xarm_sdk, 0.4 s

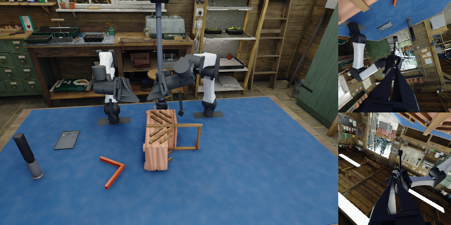R 364 -149 309, 40 91 7, -78 38 -50, 9. L 368 -94 319, -22 -92 -33, 80 -36 48, 6. Camera 1113 -134 744, -82 14 -55, 15 99 2
right.set_servo_cartesian([363.5, -148.7, 309.3, -81.9, 59.4, -16.6])
right.set_gripper_position(101)
left.set_servo_cartesian([367.6, -93.7, 319.3, 125.0, 54.5, 16.2])
left.set_gripper_position(67)

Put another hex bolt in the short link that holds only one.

right.set_servo_cartesian([380.5, -179.4, 298.2, -80.6, 70.2, -24.6])
left.set_servo_cartesian([319.5, -105.6, 268.5, 154.1, 53.2, 39.7])
left.set_gripper_position(0)
